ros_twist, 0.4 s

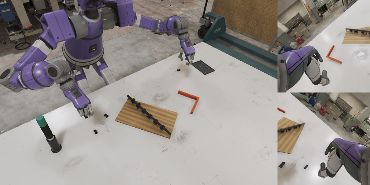R 482 -270 931, -1 0 -100, 99 17 -1, 19, tips 16 23 106, 17 70 107, 6 43 74, -10 40 66. L 482 371 931, 0 0 -100, -99 17 0, 20, tips 16 -23 106, 17 -71 107, 6 -44 74, -10 -41 66. Base. Camera 1072 -424 1596, -57 44 -69, 61 80 1

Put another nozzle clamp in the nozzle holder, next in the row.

right_twist: {linear: {x: 0.000, y: 0.000, z: 0.000}, angular: {x: 0.00, y: 0.00, z: 0.00}}
right_gripper: {position: 0.019}
right_thumb: {thumb_x: 0.000, thumb_y: 0.000, thumb_z: 0.000}
right_index: {index_x: 0.000, index_y: 0.000, index_z: 0.000}
right_middle: {middle_x: 0.000, middle_y: 0.000, middle_z: 0.000}
right_ring: {ring_x: 0.000, ring_y: 0.000, ring_z: 0.000}
left_twist: {linear: {x: 0.000, y: 0.000, z: 0.000}, angular: {x: 0.00, y: 0.00, z: 0.00}}
left_gripper: {position: 0.020}
left_thumb: {thumb_x: 0.000, thumb_y: 0.000, thumb_z: 0.000}
left_index: {index_x: 0.000, index_y: 0.000, index_z: 0.000}
left_middle: {middle_x: 0.000, middle_y: 0.000, middle_z: 0.000}
left_ring: {ring_x: 0.000, ring_y: 0.000, ring_z: 0.000}
cmd_vel: {linear: {x: 0.164, y: 0.082}, angular: {z: 0.005}}
